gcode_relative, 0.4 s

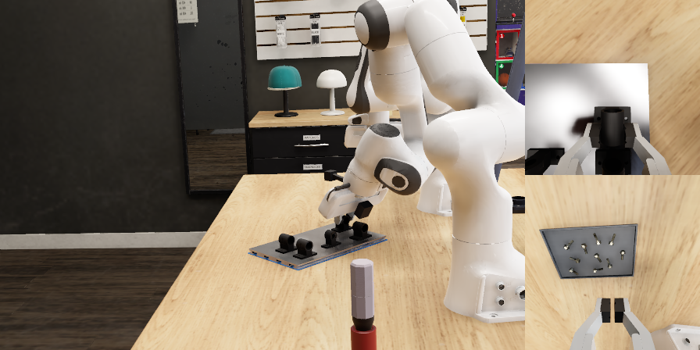R 240 -666 92, 1 3 -100, -100 3 -1, 4. L 332 -86 54, 37 -36 -86, -69 -72 1, 25. Camera 286 1829 600, 13 -97 -22, -99 -12 -5

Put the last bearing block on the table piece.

T1 G91 G1 X-12.3 Y-8.2 Z-48.2 A-0.5 B0.3 C-0.8 S7.0
T2 G91 G1 X-0.2 Y-0.1 Z0.0 A0.0 B0.0 C0.0 S0.0
